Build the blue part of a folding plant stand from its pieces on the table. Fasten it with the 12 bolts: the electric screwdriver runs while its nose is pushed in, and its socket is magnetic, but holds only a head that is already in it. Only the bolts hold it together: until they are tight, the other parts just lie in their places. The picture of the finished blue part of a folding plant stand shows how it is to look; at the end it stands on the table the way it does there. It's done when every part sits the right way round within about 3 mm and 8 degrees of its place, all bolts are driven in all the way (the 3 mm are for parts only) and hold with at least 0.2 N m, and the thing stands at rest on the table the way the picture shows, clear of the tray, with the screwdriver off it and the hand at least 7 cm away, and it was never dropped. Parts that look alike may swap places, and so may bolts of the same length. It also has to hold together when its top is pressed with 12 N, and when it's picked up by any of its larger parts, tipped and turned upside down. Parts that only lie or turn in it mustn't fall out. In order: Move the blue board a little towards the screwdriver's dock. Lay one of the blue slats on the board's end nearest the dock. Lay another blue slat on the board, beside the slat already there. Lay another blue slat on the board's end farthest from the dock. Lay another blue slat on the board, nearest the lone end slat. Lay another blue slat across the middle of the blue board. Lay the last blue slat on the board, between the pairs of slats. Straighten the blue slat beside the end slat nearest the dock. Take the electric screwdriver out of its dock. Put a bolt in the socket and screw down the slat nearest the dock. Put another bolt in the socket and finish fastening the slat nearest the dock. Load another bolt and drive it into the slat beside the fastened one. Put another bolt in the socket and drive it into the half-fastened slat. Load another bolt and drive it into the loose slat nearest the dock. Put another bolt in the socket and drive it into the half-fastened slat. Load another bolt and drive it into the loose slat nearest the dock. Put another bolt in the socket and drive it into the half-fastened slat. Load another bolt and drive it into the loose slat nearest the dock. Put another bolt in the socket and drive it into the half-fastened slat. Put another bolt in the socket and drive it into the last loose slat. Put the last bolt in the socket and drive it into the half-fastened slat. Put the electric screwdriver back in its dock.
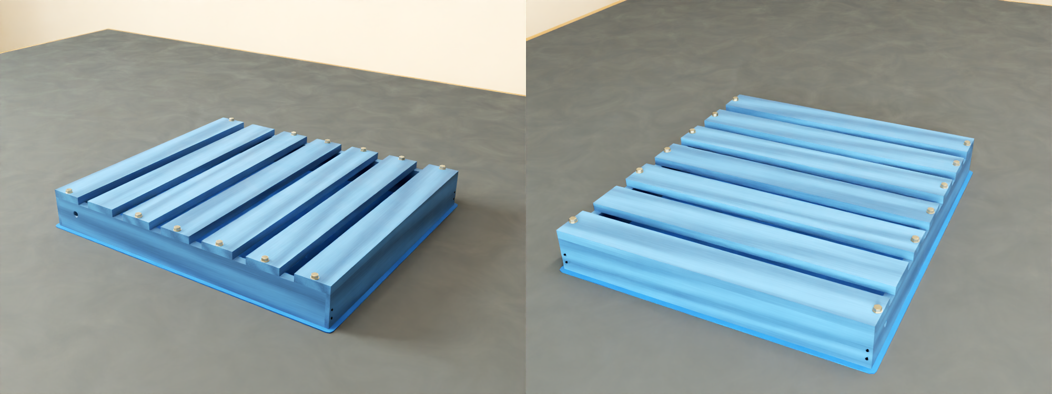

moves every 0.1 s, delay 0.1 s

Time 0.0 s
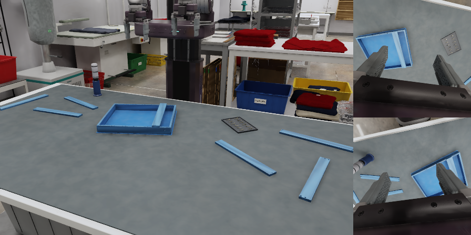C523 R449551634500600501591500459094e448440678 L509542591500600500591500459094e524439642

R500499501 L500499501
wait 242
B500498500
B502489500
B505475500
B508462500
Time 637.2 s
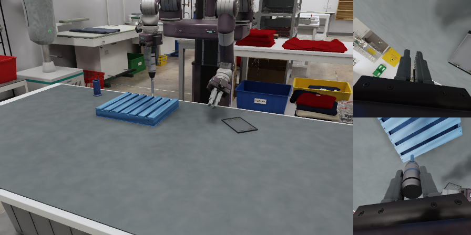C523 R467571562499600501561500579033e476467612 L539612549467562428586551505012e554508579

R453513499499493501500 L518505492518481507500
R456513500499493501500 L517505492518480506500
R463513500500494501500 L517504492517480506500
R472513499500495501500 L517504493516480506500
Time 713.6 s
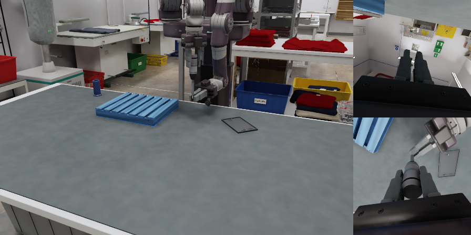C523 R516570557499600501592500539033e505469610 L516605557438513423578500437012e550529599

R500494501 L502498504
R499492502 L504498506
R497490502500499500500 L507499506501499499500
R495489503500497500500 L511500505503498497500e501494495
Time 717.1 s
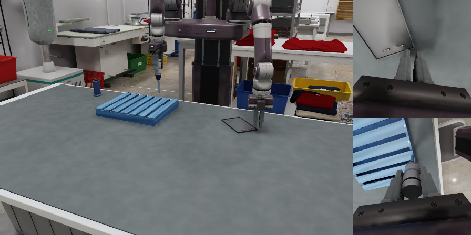C523 R476586616499600501548500588033e480460629 L583627531500600500598500482012e581510567

hold
hold
hold
hold
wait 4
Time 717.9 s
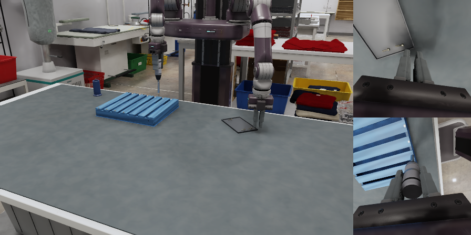C523 R476586616499600501548500588033e480460629 L583627531500600500598500482012e581510567

R501500502
R502501502
R501501502
hold
hold
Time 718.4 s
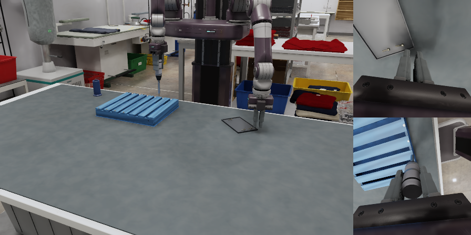C523 R476587617499600501548500588033e480461629 L583627531500600500598500482012e581510567

R500499501
R500499500
R499499500
R499499500
R499499500
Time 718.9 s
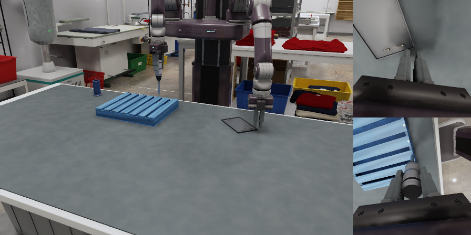C523 R476587616499600501548500588033e480461628 L583627531500600500598500482012e581510567

R500499500
R501499500
R502499501
R502499503
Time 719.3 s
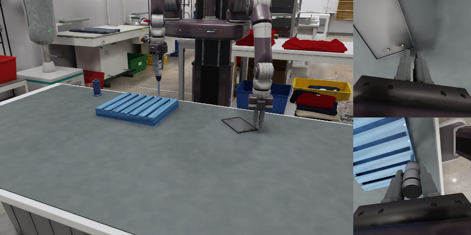C523 R476587616499600501548500588033e480461628 L583627531500600500598500482012e581510567

hold
R499499502
R498499502
R497499502
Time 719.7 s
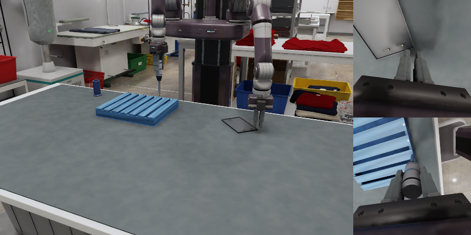C523 R477587616499600501548500588033e480461628 L583627531500600500598500482012e581510567

hold
R498499502
R499500502
R501500501
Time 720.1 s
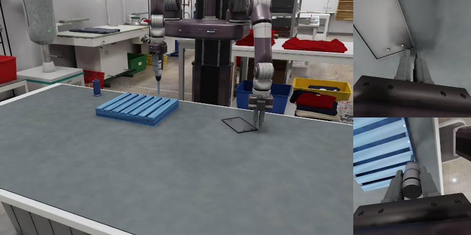C523 R476587616499600501548500588033e479462628 L583627531500600500598500482012e581510567

R502499500
hold
hold
hold
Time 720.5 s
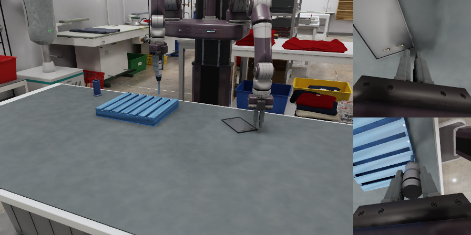C523 R476588616499600501548500588033e480462628 L583627531500600500598500482012e581510567

Re497499492
hold
hold
hold
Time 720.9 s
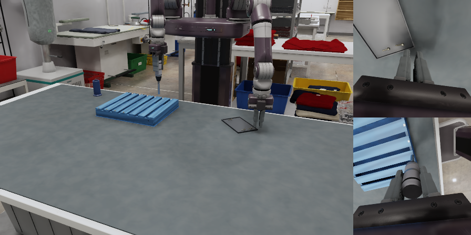C523 R476588616499600501548500588033e479461626 L583627531500600501598500482012e581510567

R500499502
hold
hold
hold
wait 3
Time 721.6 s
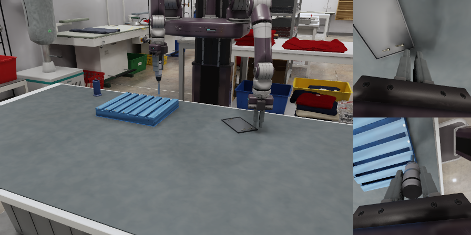C523 R476588616499600501548500588033e479462627 L583627531500600500598500482012e581510567

hold
hold
R499500501
R499501501
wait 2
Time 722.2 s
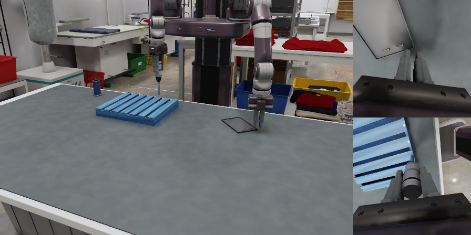C523 R476588616499600501548500588033e479462626 L583627531500600500598500482012e581510567

hold
hold
hold
hold
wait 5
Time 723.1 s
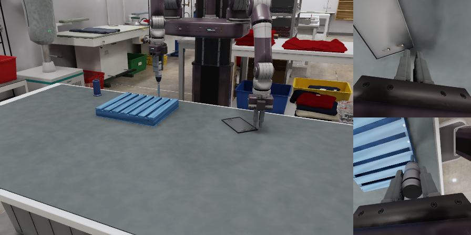C523 R476588616499600501548500588033e479462626 L583627531500600500598500482012e581510567

hold
hold
hold
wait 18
R500499501 L500499501500499500500
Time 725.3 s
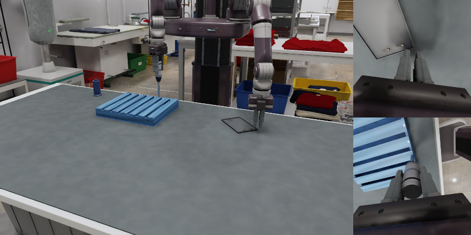C523 R476588616499600501548500588033e479462626 L583627531500600500598500482012e581510567

R500501501 L500499501500496500500
R499503502 L499498502500492500500
R499504502 L499498502500488500500
R499504502 L499498502500484500500
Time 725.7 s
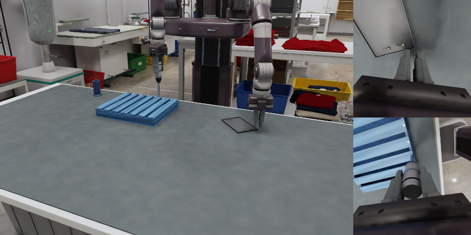C523 R476590616499600501548500588033e479464626 L583627531500600501600500494012e581510567

R499504502 L499498503500480500500
R499504501 L499498504499477500500
L499498503499475500500
L499498502500474500500
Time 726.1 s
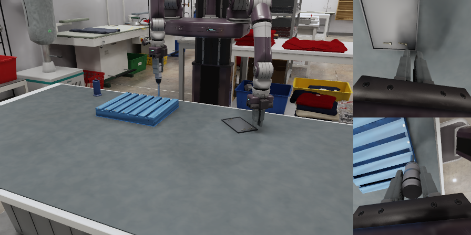C523 R476591617499600501548500588033e479465626 L583627532500600500596500528012e581509567

R499502501 L498498503500475500500
L498497504500475499500
L499497504500475499500
L499498503500475500500
